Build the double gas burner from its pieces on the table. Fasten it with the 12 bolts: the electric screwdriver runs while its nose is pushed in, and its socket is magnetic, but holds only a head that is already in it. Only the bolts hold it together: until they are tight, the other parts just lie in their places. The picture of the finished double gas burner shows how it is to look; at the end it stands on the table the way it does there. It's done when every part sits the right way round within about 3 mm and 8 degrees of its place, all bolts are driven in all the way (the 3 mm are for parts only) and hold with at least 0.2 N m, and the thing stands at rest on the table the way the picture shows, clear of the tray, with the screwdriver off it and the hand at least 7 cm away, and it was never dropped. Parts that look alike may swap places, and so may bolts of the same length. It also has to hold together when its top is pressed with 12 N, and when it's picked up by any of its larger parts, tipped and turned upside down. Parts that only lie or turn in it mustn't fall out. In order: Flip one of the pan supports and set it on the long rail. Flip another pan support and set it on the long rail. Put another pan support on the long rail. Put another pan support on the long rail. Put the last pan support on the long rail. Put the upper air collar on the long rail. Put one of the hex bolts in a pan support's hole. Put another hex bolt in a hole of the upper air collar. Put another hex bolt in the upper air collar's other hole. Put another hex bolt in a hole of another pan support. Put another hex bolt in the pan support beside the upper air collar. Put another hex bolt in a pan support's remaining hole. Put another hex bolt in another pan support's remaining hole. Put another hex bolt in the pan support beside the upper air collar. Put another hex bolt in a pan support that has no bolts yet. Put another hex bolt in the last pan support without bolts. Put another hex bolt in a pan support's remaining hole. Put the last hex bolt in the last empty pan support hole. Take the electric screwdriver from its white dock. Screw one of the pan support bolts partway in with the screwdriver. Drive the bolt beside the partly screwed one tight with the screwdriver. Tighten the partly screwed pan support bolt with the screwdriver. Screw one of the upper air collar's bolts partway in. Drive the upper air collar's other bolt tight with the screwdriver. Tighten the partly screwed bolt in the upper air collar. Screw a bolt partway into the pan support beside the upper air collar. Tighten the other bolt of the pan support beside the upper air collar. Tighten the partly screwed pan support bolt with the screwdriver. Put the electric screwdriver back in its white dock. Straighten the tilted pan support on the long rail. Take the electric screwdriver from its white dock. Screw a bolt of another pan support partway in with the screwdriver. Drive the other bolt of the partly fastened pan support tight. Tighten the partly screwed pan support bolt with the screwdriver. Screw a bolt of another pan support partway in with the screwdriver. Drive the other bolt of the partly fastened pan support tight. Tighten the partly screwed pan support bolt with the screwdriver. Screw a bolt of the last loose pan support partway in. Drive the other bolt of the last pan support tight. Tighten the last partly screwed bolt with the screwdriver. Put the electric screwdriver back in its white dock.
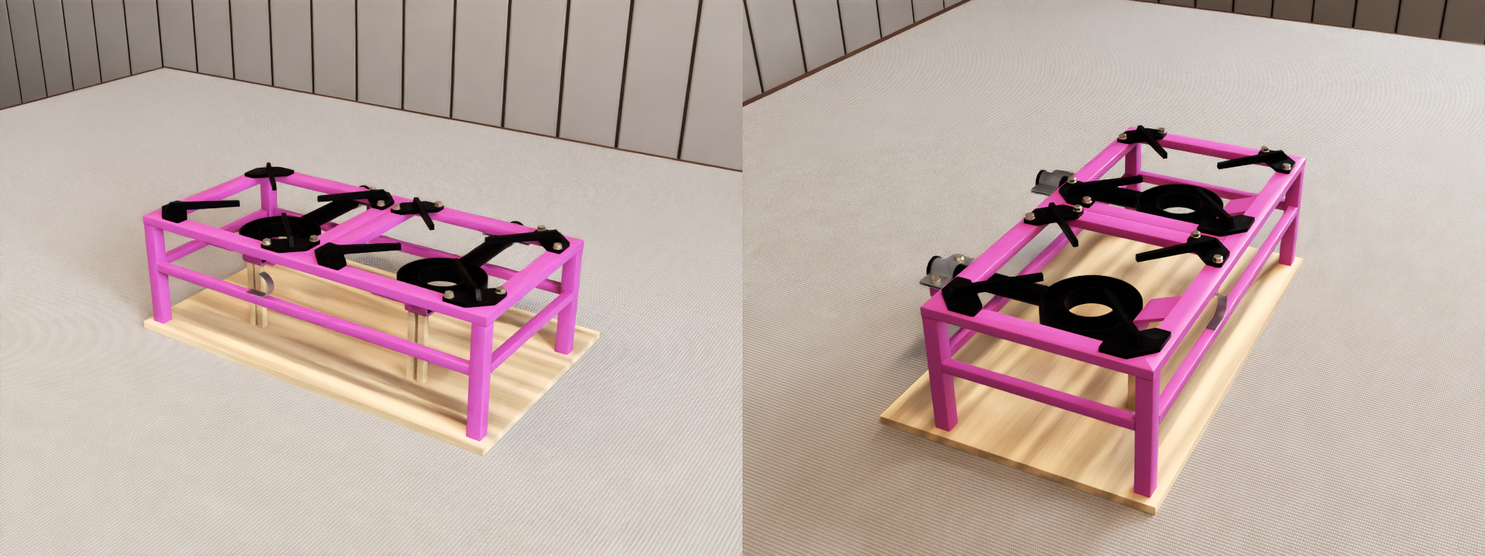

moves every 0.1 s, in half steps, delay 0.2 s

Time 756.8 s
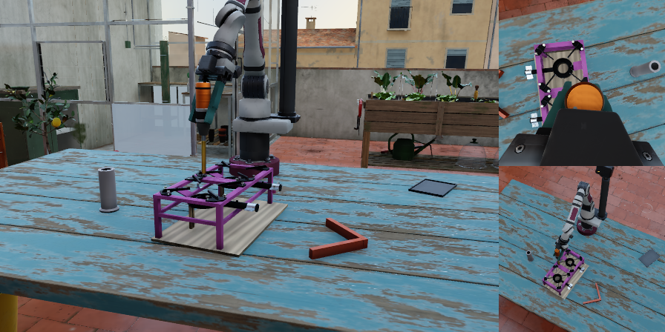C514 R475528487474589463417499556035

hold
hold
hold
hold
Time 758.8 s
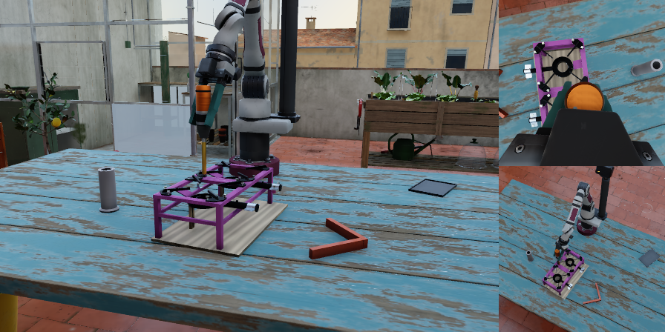C514 R475530487475590463417499556035

hold
hold
hold
R498506501
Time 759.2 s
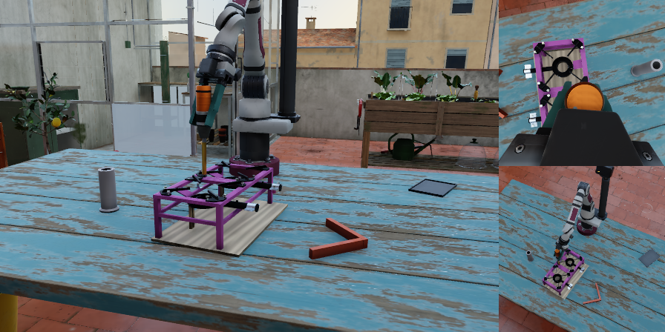C514 R475530487474589463417499556035

hold
hold
R500508500
hold
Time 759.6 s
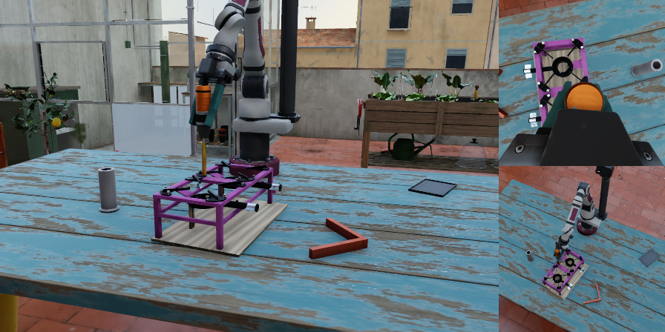C514 R475530487475589463417499556035

R498508501
hold
hold
hold
